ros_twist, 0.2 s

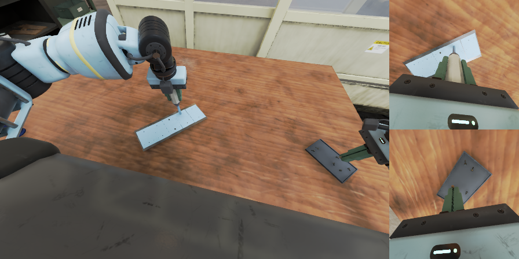R 458 -453 825, -6 14 -99, 100 0 -6, 2. L 529 168 900, 19 -3 -98, 16 -99 6, 30. Base. Camera 196 15 1248, 51 12 -85, 22 -97 0

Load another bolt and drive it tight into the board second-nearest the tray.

right_twist: {linear: {x: 0.013, y: 0.227, z: 0.042}, angular: {x: 0.60, y: 0.20, z: 0.24}}
right_gripper: {position: 0.000}
left_twist: {linear: {x: -0.086, y: 0.007, z: -0.020}, angular: {x: -0.10, y: -0.68, z: 0.00}}
left_gripper: {position: 0.014}
cmd_vel: {linear: {x: 0.000, y: 0.000}, angular: {z: 0.00}}
